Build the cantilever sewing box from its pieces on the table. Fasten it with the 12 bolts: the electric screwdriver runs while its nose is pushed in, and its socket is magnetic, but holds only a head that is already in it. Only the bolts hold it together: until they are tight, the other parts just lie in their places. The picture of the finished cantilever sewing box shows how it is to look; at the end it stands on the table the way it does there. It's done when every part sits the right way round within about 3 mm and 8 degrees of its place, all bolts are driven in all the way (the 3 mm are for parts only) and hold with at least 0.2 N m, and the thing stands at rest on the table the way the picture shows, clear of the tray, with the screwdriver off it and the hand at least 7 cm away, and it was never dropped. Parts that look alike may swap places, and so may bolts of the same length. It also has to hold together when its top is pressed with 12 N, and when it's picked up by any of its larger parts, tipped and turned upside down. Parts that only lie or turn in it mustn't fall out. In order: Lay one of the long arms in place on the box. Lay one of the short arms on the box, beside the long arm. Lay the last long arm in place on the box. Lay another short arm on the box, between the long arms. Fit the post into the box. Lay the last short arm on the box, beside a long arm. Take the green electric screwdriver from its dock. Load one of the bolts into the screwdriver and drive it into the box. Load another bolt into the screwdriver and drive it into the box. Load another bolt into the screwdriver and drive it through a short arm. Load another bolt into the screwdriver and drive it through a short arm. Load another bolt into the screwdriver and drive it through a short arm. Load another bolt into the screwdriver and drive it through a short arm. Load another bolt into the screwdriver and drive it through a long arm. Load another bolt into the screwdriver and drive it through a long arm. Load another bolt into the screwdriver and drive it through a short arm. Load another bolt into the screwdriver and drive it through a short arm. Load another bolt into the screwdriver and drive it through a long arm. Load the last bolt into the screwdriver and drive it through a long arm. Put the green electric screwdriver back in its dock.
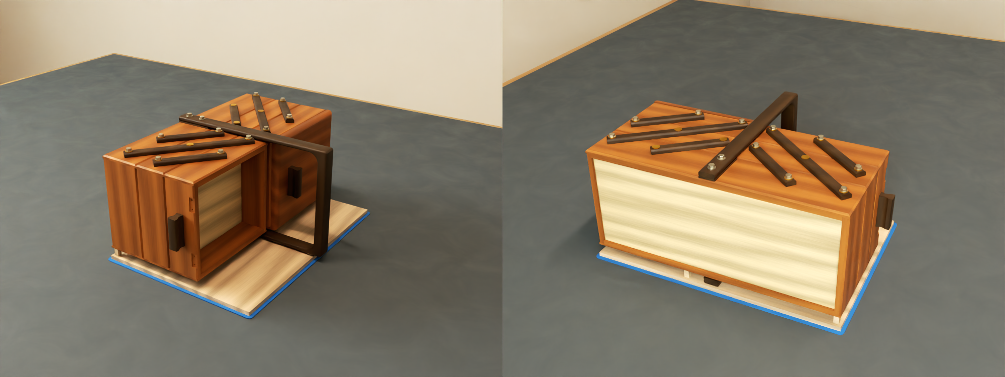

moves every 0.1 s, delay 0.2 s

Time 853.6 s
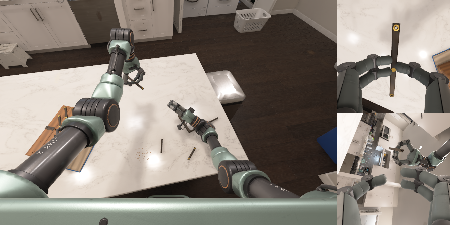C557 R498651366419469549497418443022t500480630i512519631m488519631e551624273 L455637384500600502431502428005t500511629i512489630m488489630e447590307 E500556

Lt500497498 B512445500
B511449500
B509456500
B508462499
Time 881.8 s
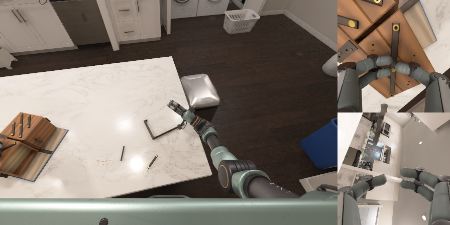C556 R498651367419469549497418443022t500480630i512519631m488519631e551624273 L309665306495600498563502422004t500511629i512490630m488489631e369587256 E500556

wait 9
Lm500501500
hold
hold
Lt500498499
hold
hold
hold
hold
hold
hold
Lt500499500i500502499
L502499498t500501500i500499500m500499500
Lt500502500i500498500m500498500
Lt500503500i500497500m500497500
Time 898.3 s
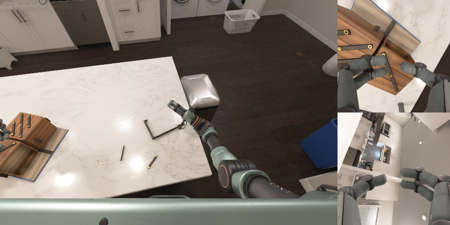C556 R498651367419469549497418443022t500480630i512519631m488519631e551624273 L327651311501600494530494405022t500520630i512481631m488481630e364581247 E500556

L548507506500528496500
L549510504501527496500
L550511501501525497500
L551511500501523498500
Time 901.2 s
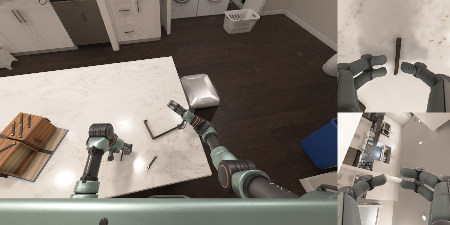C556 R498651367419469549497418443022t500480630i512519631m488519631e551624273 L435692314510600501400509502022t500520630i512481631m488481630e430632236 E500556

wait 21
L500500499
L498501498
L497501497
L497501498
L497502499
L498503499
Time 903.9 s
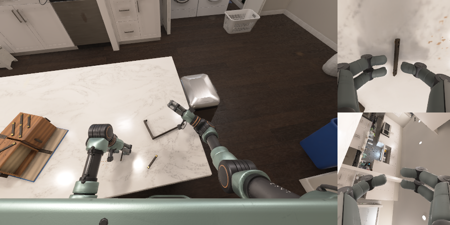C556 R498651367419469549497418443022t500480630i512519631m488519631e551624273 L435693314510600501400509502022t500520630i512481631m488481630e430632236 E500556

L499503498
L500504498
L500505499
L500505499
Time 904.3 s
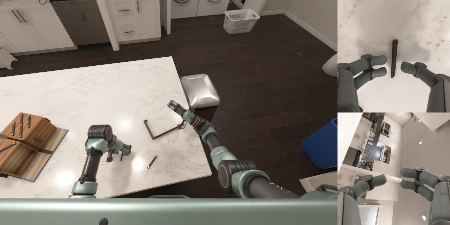C556 R498651367419469549497418443022t500480630i512519631m488519631e551624273 L434694313510600501400510502022t500520630i512481631m488481630e429632235 E500556

L499504499
L500504499
L500504499
L501503500
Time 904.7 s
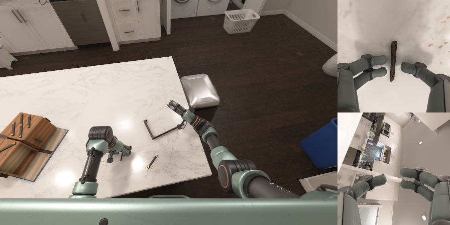C556 R498651367419469549497418443022t500480630i512519631m488519631e551624273 L433697313510600501400510502022t500520630i512481631m488481630e429632235 E500556

L501502500
L501501499
L500499499
hold
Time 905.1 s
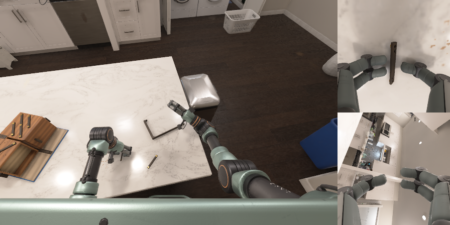C556 R498651367419469549497418443022t500480630i512519631m488519631e551624273 L434699313509600501400509502022t500520629i512481631m488481630e429632236 E500556

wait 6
L500499499
L499499499
L497499499
L496499499
L496499498
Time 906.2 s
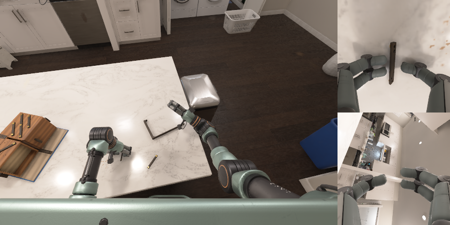C556 R498651367419469549497418443022t500480630i512519631m488519631e551624273 L433698313510600501400509502022t500520629i512481631m488481630e429632236 E500556

L497499498
L497499499
L497499500
L497499500
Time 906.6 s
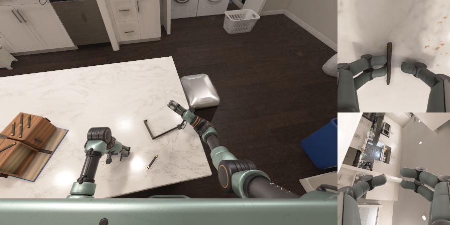C556 R498651367419469549497418443022t500480630i512519631m488519631e551624273 L432698313509600501400509502022t500520629i512481631m488481630e427632235 E500556

L497499500
L497499499
L498499499i500499500m500499500
L499498499t500503500i500497500m500497500
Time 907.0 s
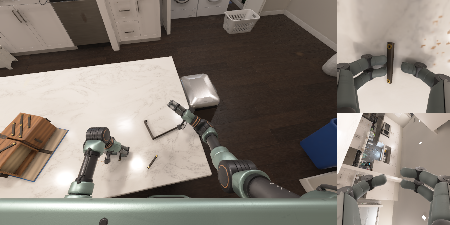C556 R498651367419469549497418443022t500480630i512519631m488519631e551624273 L430698313510600501400509502022t500520629i512481631m488481630e426632236 E500556

L500497499
L501496499
L501494499
L501494499
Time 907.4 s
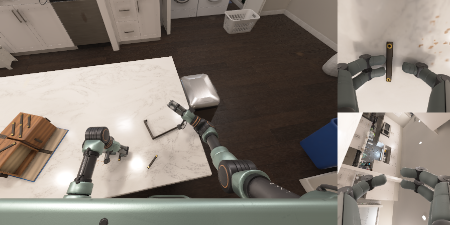C556 R498651367419469549497418443022t500480630i512519631m488519631e551624273 L429698313510600501400509502027t500523629i512479631m488479631e425632236 E500556

L501496498
hold
L501498499
hold
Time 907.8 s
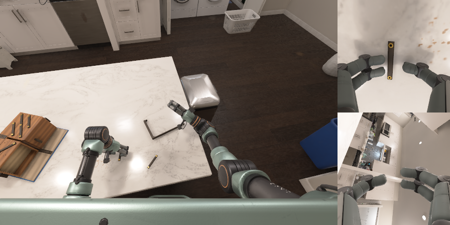C556 R498651367419469549497418443022t500480630i512519631m488519631e551624273 L430696313509600501400509502028t500523629i512478631m488478631e425632235 E500556

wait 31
Lt500497500i500502500m500502500
L502500500500501502500t500496499i500502499m500502499
L503501501500501504500t500492497i500505498m500505498
L505501502500500506500t500489494i500509496m500508496
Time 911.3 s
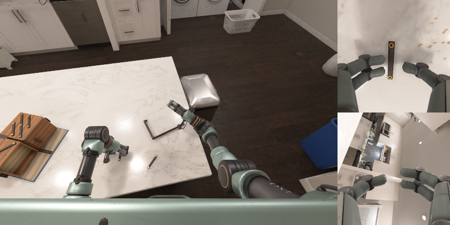C556 R498651367419469549497418443022t500480630i512519631m488519631e551624273 L430696313510600501400510502028t500523629i512478631m488478631e425632235 E500556

L505501502500500506500t500485492i500513494m500512494
L504501501500500504500t500486493i500512495m500512495
L501502500t500490497i500509497m500509497
L499503499t500510508i500494506m500495506
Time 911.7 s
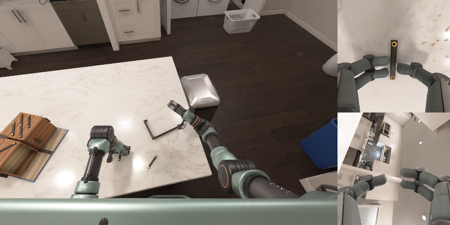C556 R498651367419469549497418443022t500480630i512519631m488519631e551624273 L431697314502600501400502503007t500511624i512487627m488486627e431633236 E500556

L499503499t500512508i500492506
L500502499
L501501499t500505502
L501501499
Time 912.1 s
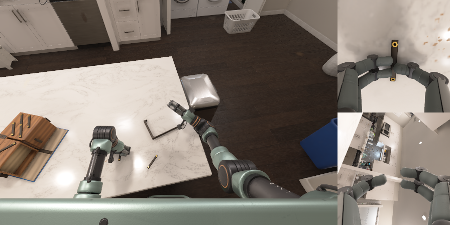C556 R498651367419469549497418443022t500480630i512519631m488519631e551624273 L431698314501600501400501503006t500511627i512488629m488488629e432633237 E500556

L500502499m500499500
L500502499
L500499499
hold
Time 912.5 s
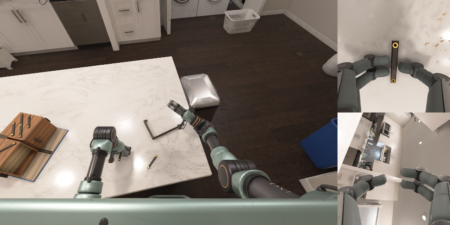C556 R498651367419469549497418443022t500480630i512519631m488519631e550624273 L431699314501600501400501503013t500516629i512485630m488486630e432633237 E500556

hold
hold
hold
hold
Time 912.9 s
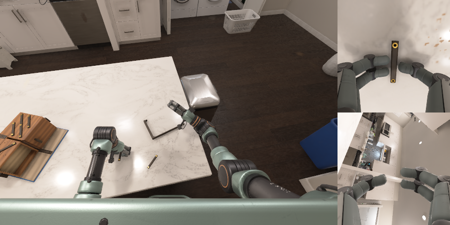C556 R498651367419469549497418443022t500480630i512519631m488519631e551624273 L432699314501600501400501503014t500516629i512485630m488485630e432633236 E500556

hold
Lt500499500i500501500m500501500
L500500499t500497499i500502499m500502499
hold
Li500502499m500502499
L500500499
Lt500499500
Lm500501500
Lt500499500i500501500
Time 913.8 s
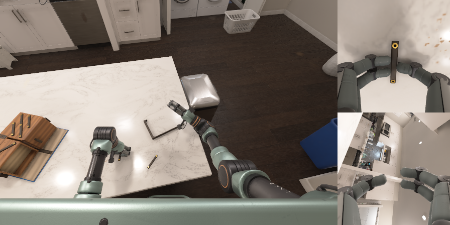C556 R498651367419469549497418443022t500480630i512519631m488519631e551624273 L431699314501600501400501503008t500513628i512487629m488488629e432633236 E500556

hold
Lt500499500i500501500m500501500
hold
Lt500499500i500501500
Lm500501500
Lt500499500
Li500501500
hold
L501499499t500499500m500501500
hold
Li500501500
Lt500498499m500501500
hold
hold
hold
hold
hold
hold
Li500502500m500502500
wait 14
Lt500498500
hold
hold
hold
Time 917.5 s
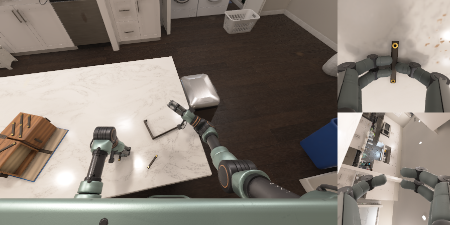C556 R498651367419469549497418443022t500480630i512519631m488519631e551624274 L432699314501600501400501503005t500511629i512489630m488489630e432633236 E500556

Lm500502499
Lt500499499i500502499
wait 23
L500499499
hold
hold
L500498500
L500497500
L500495500t500498499
L500494499
L500491499
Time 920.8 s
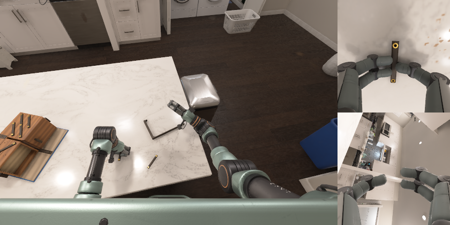C556 R498651367419469549497418443022t500480630i512519631m488519631e551624273 L432698314501600501400501503005t500512629i512490630m488490630e432633236 E500556

L500488499
L501482499
L502474499
L502471499
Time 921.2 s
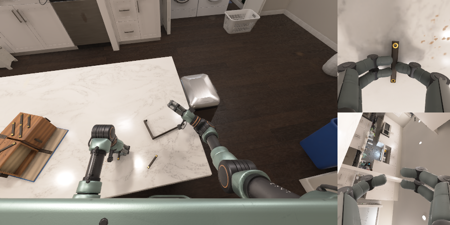C556 R498651367419469549497418443022t500480630i512519631m488519631e551624273 L432694314501600501400501503005t500512629i512490630m488490630e432633236 E500556

L501472499
L500479499
L499490499
hold
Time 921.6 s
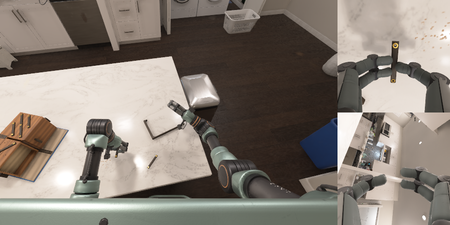C556 R498651367419469549497418443022t500480630i512519631m488519631e551624273 L432682314501600501400501503005t500511629i512490630m488490630e432633236 E500556

hold
L501499500
hold
hold
hold
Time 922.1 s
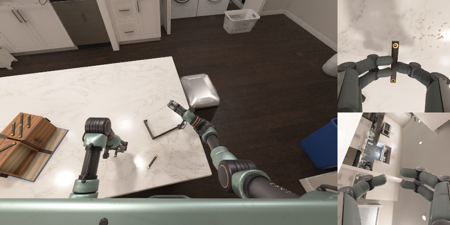C556 R498651367419469549497418443022t500480630i512519631m488519631e551624273 L432681314501600501400501503005t500511629i512490630m488490630e431633237 E500556

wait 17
L500498499
L500493499
L499487499
L499485499
L500486499
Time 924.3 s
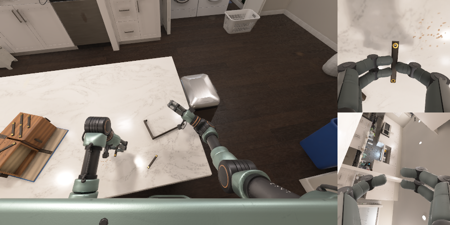C556 R498651367419469549497418443022t500480630i512519631m488519631e551624273 L432679314501600501400501503005t500511629i512490630m488490630e431633237 E500556

L501491499
hold
hold
hold
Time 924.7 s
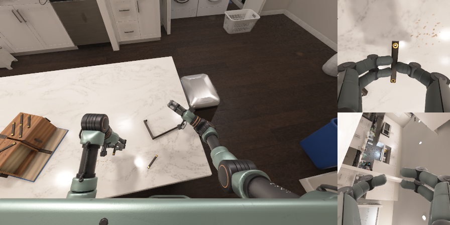C556 R498651367419469549497418443022t500480630i512519631m488519631e551624273 L432675314501600501400501503005t500511629i512490630m488490630e430632238 E500556

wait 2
B500502500
B499509499
B499520499
B498532498
B497543498
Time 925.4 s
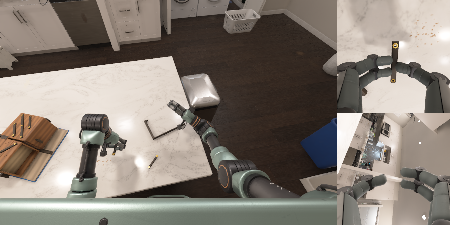C556 R497651367419468549497418443022t500480630i512519631m488519631e549624273 L431675314501600501400501503005t500511629i512490630m488490630e429632238 E500556

B496551497
B496557497
B496561497
B496566496
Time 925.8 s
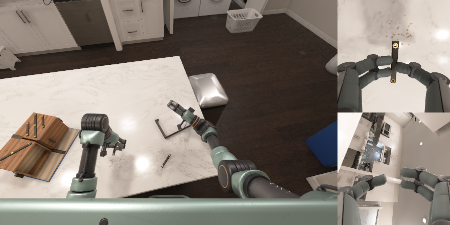C556 R497651367419469549497418443022t500480630i512519631m488519631e553624274 L432675314501600501400501503005t500511629i512490630m488490630e433632238 E500556

B496566496
B496564497
B496561497
B496555497
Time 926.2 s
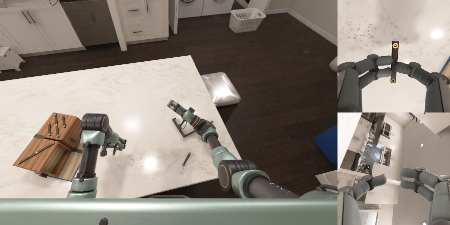C556 R498651367419469549497418443022t500480630i512519631m488519631e554624274 L432675314501600501400501503005t500511629i512490630m488490630e434632238 E500556

B496548497
B497540498
B498530498
B499519499
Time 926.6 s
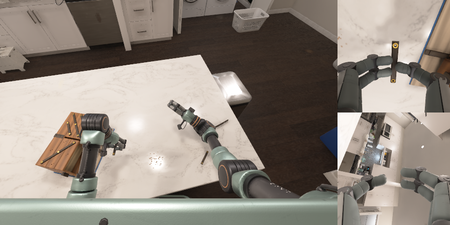C556 R498651367419469549497418443022t500480630i512519631m488519631e554624274 L432675314501600501400501503005t500511629i512490630m488490630e434632238 E500556

hold
hold
hold
hold
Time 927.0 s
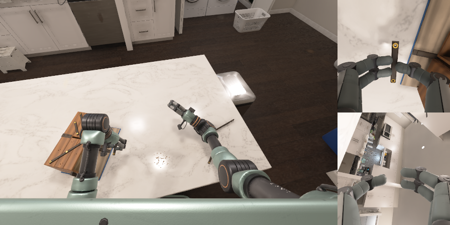C556 R499651367419469549497418443022t500480630i512519631m488519631e553624274 L433675314501600501400501503005t500511629i512490630m488490630e433633238 E500556

hold
hold
hold
hold
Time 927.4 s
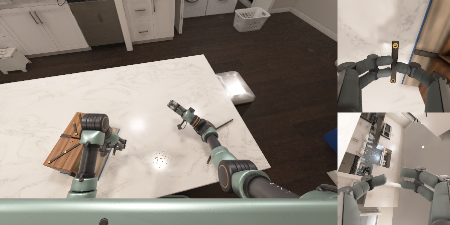C556 R498651367419469549497418443022t500480630i512519631m488519631e551624273 L432675314501600501400501503005t500511629i512490630m488490630e430632238 E500556

hold
hold
hold
hold
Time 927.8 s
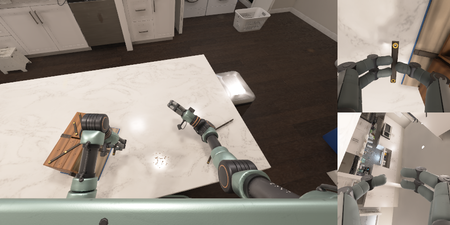C556 R498651367419469549497418443022t500480630i512519631m488519631e550624273 L432675314501600501400501503005t500511629i512490630m488490630e430632238 E500556

hold
hold
hold
hold
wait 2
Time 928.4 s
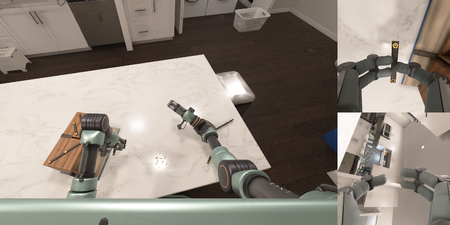C556 R498651367419469549497418443022t500480630i512519631m488519631e551624273 L432675314501600501400501503005t500511629i512490630m488490630e430632238 E500556

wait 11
L499498498500501500500
L492493493500504500500
L484486487501507500500
L476478482501510500500
L472471480501512500500
L472468481500514499500
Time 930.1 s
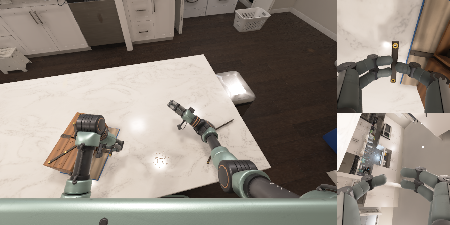C557 R498651367419469549497418443022t500480630i512519631m488519631e550624273 L428672311501600501400501508005t500511629i512490630m488490630e424632235 E500556

L473469484499515499500
L474473487499514500500
L476478489499512500500
L476483491499512500500
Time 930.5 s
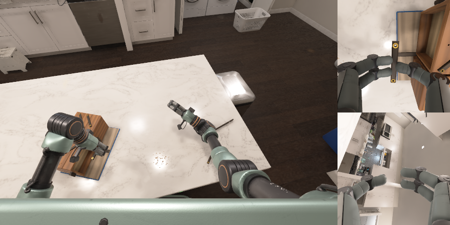C556 R498651367419469549497418443022t500480630i512519631m488519631e551624274 L416659304501600502404501529005t500511629i512490630m488490630e396620231 E500556

L476488494500512500500
L476489500500512500500m500502499
L476490506501512500500
L471490513501512500500
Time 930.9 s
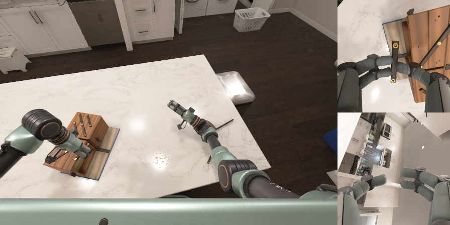C556 R498651367419469549497418443022t500480630i512519631m488519631e551624274 L406653301501600501410501544004t500511629i512490630m488490630e370594231 E500556

L463488520500513500500
L459488522499512500500
L461492518498511499500
L468500511497510497500
